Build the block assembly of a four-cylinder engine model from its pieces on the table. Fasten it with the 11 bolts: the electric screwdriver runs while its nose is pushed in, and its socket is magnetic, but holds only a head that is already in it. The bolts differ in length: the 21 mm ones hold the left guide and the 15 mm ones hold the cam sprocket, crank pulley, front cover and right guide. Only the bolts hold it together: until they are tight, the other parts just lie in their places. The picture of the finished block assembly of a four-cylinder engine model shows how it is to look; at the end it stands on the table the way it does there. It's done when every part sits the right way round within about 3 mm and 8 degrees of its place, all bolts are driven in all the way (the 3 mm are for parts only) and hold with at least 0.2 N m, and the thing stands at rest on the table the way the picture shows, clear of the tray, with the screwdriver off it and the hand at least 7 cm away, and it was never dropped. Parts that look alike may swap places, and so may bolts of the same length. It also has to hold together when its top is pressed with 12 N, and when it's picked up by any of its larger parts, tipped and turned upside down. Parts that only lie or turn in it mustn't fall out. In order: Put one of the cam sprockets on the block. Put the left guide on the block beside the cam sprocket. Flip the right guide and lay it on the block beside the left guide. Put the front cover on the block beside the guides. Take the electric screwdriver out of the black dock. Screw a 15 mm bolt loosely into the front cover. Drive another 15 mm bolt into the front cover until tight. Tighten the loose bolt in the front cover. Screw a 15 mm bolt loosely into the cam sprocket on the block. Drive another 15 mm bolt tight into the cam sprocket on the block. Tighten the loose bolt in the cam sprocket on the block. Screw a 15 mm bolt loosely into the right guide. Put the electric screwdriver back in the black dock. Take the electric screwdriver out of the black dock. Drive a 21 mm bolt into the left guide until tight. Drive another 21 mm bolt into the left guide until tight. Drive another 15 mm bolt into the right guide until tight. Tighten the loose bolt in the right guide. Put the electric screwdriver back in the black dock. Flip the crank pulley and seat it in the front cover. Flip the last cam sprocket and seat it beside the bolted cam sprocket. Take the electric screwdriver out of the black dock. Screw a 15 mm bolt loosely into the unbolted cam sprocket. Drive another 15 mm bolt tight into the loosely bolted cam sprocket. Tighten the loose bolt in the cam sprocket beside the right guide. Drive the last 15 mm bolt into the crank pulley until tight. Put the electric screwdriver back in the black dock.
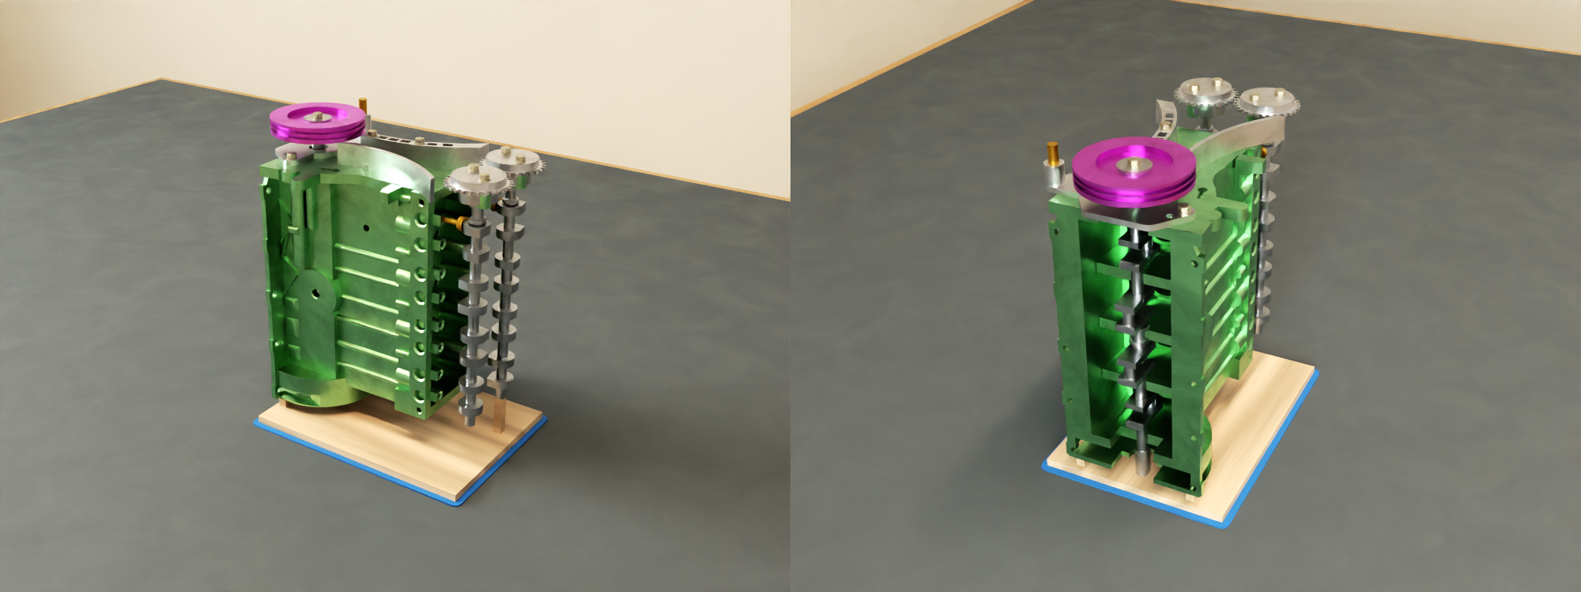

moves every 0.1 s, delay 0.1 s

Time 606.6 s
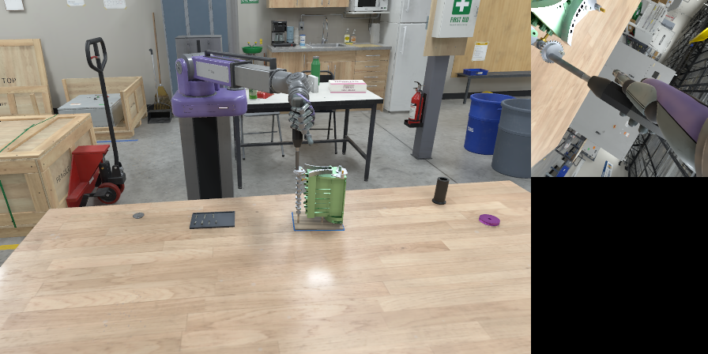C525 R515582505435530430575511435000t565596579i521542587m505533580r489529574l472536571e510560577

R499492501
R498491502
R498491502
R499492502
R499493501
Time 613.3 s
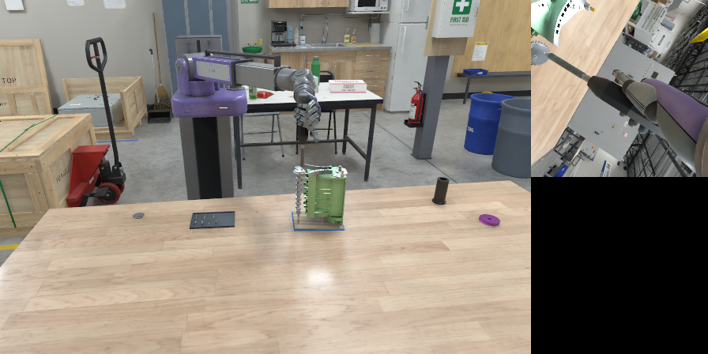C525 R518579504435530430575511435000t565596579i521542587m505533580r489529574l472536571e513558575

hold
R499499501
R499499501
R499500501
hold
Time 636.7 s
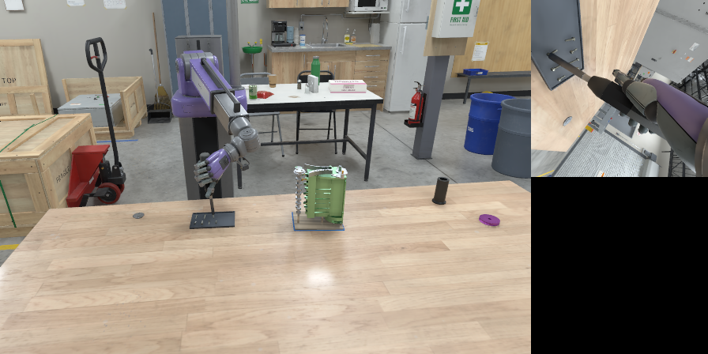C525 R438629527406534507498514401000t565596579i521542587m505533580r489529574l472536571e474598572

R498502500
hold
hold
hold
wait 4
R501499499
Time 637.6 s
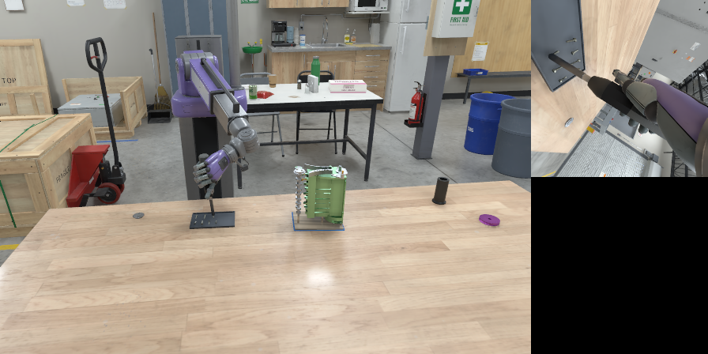C525 R438630526407535507498514401000t565596579i521542587m505533580r489529574l472536571e473598572

R504499496
R507499493500498500500
R508499491500494500500
R507499490499489500500
R507499490499487500500
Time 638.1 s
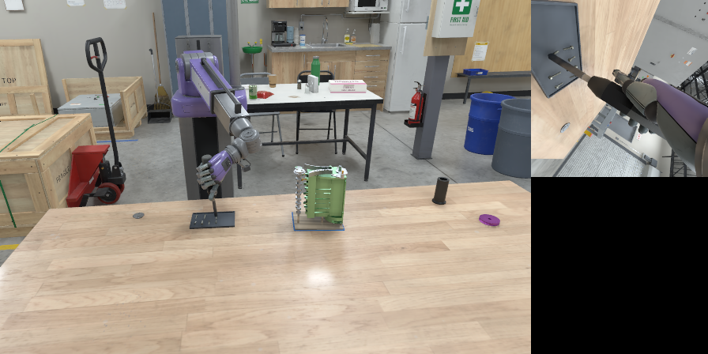C525 R441630523406535502503514401000t565596579i521542587m505533580r489529574l472536571e475598571

R507499490500486500500
R507499490500485500500
R507499491499485499500
R507499491499485499500
R507499491500486500500
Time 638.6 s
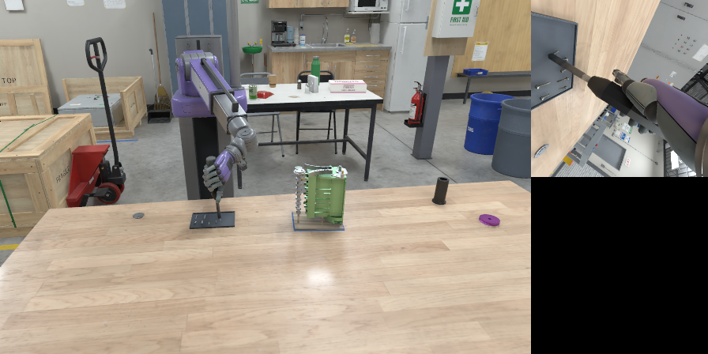C525 R445630516409535477530514406000t565596579i521542587m505533580r489529574l472536571e471598576

R508499490500486500500
R508499491499486499500
R508499491499486499500
R508499491500486500500
R508499491500486500500
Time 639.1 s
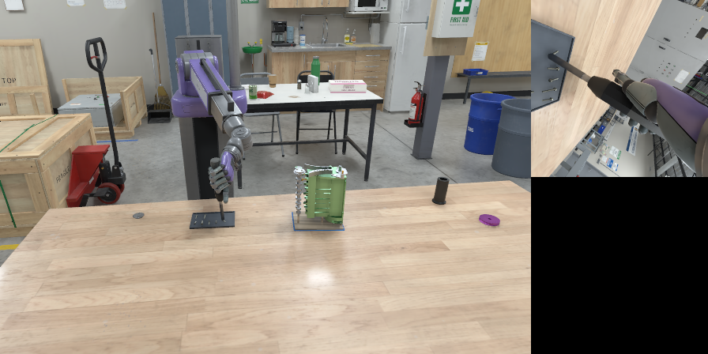C525 R450630510417534456551514415000t565596579i521542587m505533580r489529574l472536571e467598577

R508499492499486499500
R509499492499487499500
R509499492500490499500
R508499492500494500500
R507499493
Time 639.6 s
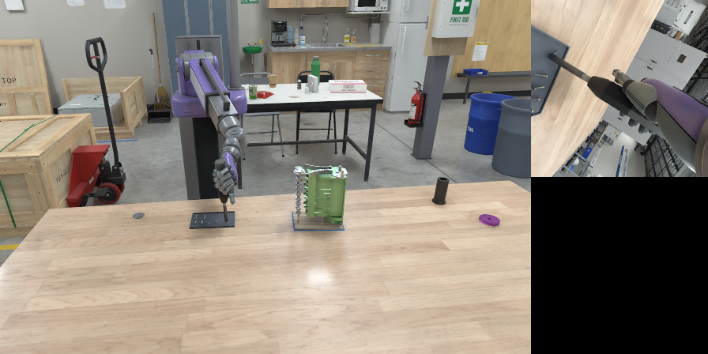C525 R456630505427535441566514426000t565596579i521542587m505533580r489529574l472536571e464598577

R504499495
R502499497
R501498498
R501499499
hold
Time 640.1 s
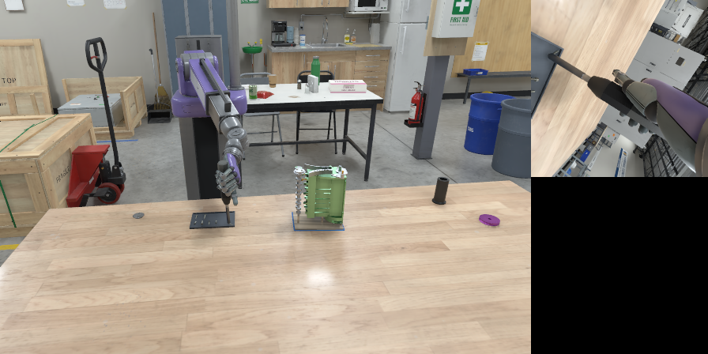C525 R458630503427534441567514427000t565596579i521542587m505533580r489529574l472536571e466598575

R500499501
hold
R500499502
hold
R499499502
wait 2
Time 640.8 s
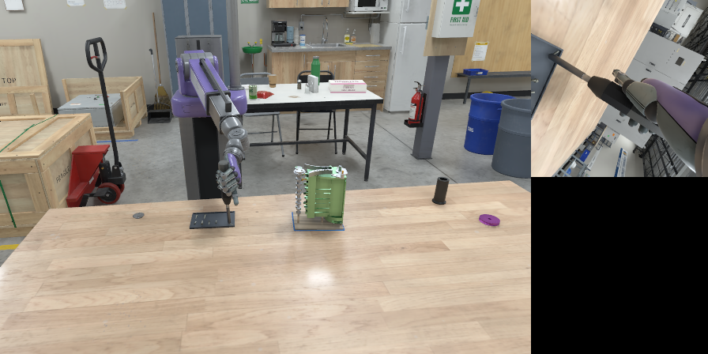C525 R458630504427534441566514427000t565596579i521542587m505533580r489529574l472536571e466598575

hold
hold
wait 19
R499498501
R499494501500501499500
R498488502500502497500
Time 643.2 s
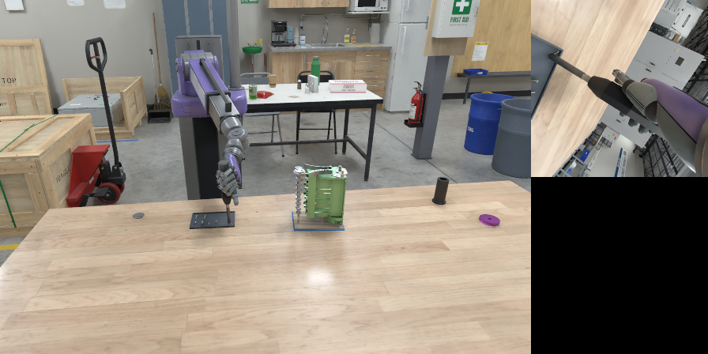C525 R458630504427534441566514426000t565596579i521542587m505533580r489529574l472536571e466598575

R498488504501506494500
R497492506502511490500
R497496506503515488500
R497498507503516487500
R497500507503516488500
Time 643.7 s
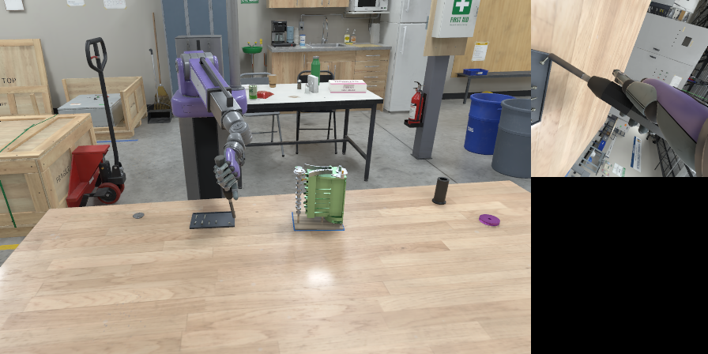C525 R456627507424548456553507415000t565596579i521542587m505533580r489529574l472536571e469592574

R497500507504516488500
R496501507505516488500
R495503507505516488500
R495504507505516488500
R494504506505516488500
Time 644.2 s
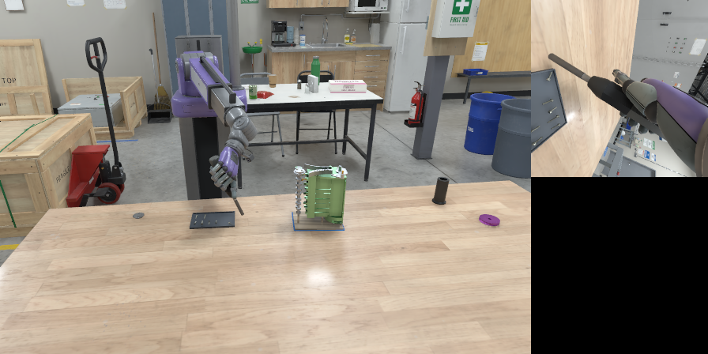C525 R455630511427565481529505404000t565596579i521542587m505533580r489529574l472536571e471588569

R494504506505516488500
R493504507506516489500
R493505508506516489500
R492506509506516489500
R491506509506516489500
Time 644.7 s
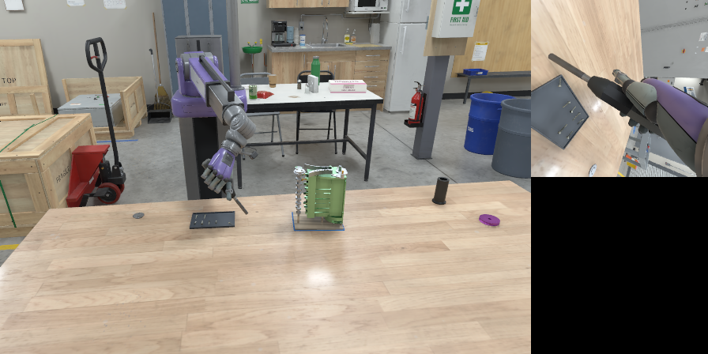C525 R452634515437577504506510401000t565596579i521542587m505533580r489529574l472536571e471585564

R490506510506517489500
R490507511506517489500
R489508511506517490500
R488508512506516490500
R488507513506516490500
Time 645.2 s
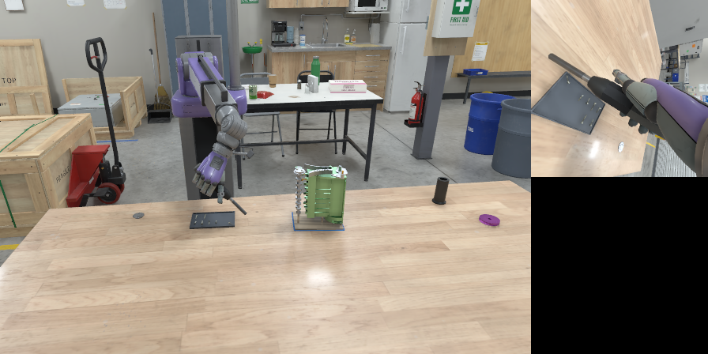C525 R448639521458586530478522405000t565596579i521542587m505533580r489529574l472536571e464584557

R488507515505517490500
R488507515505517490500
R488508516505517490500
R488508517506517490500
R489508518505517490500
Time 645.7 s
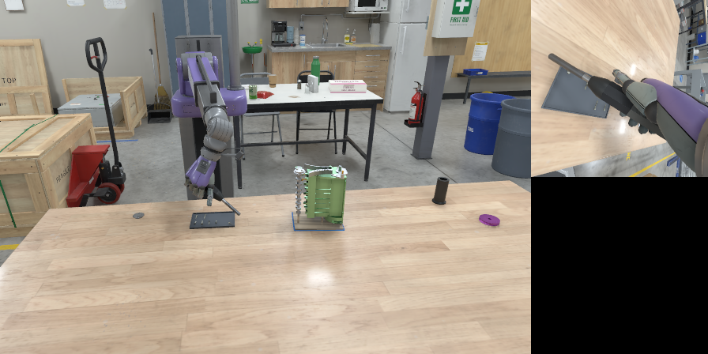C525 R443645530484587546457536417000t565596579i521542587m505533580r489529574l472536571e454585555

R488509518505517490500
R488509519505516489500
R488510518504516489500
R489511518503515489500
R490512516503514490500
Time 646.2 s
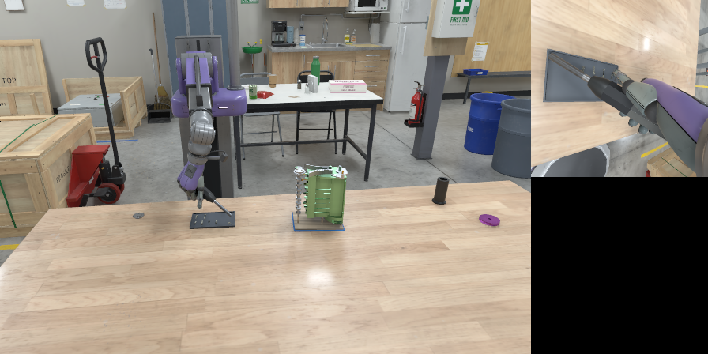C525 R439651539514583553444551435000t565596579i521542587m505533580r489529574l472536571e441588557

R493512510502510493500
R498512504
R500508501500501499500
hold
hold
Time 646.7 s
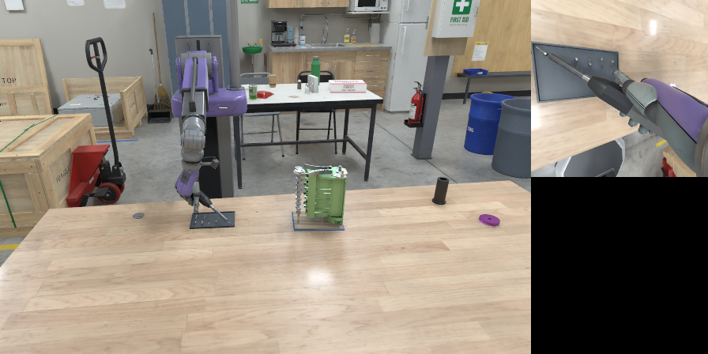C525 R439656541524581554442556441000t565596579i521542587m505533580r489529574l472536571e437593557

hold
R499498500499500500500
hold
hold
R499498501
hold
R499498501499500500500
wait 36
R502500504499503500500
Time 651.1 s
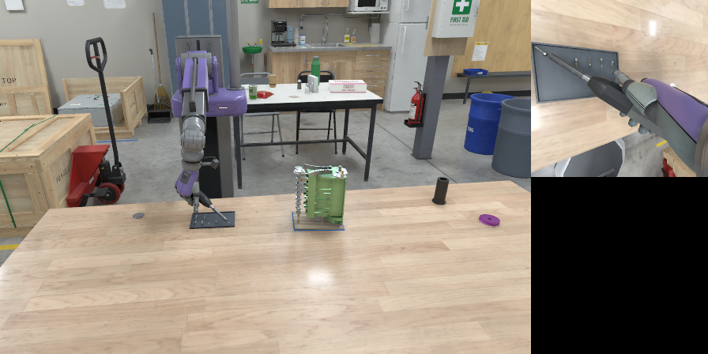C525 R438656541524581553442556441000t565596579i521542587m505533580r489529574l472536571e437593558

R508502509499509499500
R510503510499510499500
R507501506
R504500501499502500500
R502499498
